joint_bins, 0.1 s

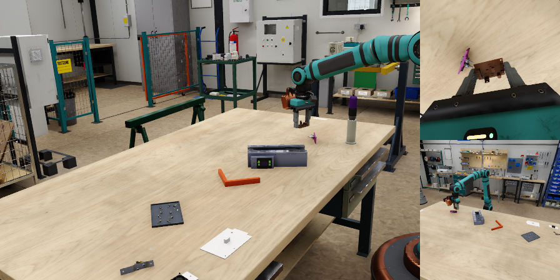R joints 25 8 102 -1 70 5, 662 -282 858, 2 0 -100, 51 86 1, 59. Base. Camera 205 1479 1361, 45 -84 -30, -89 -46 -5

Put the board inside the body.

121 126 130 128 127 147 132 128 128 128
